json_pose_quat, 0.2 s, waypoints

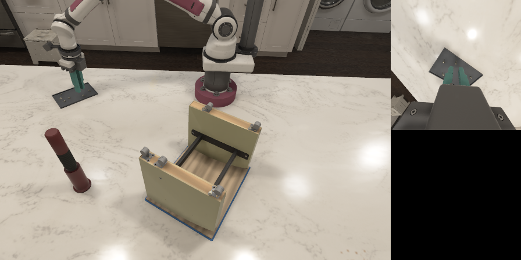R 45 -530 46, -4 -12 -99, 95 -31 0, 13. Camera 796 -96 610, -69 2 -72, -1 100 4
{"arm": {"position": [0.045, -0.530, 0.046], "rotation": [0.037, 0.807, 0.587, -0.053], "gripper": 0.013}}

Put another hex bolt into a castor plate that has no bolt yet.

{"arm": {"position": [0.044, -0.531, 0.042], "rotation": [0.040, 0.807, 0.587, -0.056]}}
